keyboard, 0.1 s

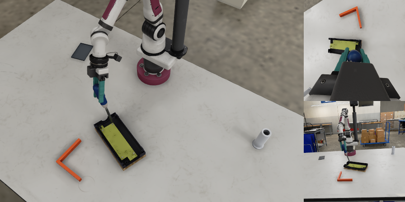R -210 886 625, -11 90 -41, -56 28 78, 35. Camera 1086, 0 83 56, 100 0 0

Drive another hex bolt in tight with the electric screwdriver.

> d2 r2 s13 i3 j2 x34
